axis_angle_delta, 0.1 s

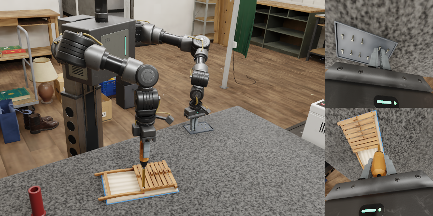R 566 -396 204, 0 0 -100, 73 -68 0, 31. L 518 175 15, 0 0 -100, -52 -85 0, 7. Base. Camera 1045 -1163 829, -43 79 -44, 87 50 5

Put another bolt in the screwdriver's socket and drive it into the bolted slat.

right position: 0.2 0.1 0.1; rotation: 0.04 -0.98 -0.17 0.2; gripper: 0.0
left position: 0.0 0.0 0.0; gripper: 0.9
base: 0.0 0.0 0.0
